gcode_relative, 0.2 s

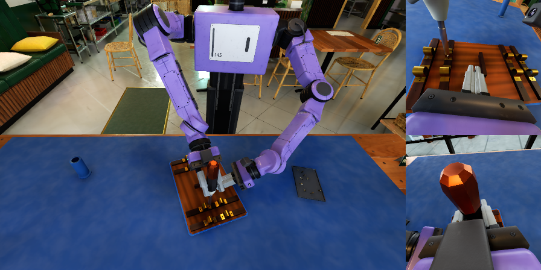R 689 -43 143, 79 37 -49, 42 -91 0, 36. L 598 -23 32, 23 -85 -47, -97 -26 0, 3. Base. Camera 989 -58 634, -74 -5 -68, -9 100 2

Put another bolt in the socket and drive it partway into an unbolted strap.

T1 G91 G1 X0.4 Y0.1 Z-4.2 A0.0 B0.0 C0.0 S26.1
T2 G91 G1 X0.0 Y0.0 Z0.0 A0.0 B0.0 C0.0 S6.6
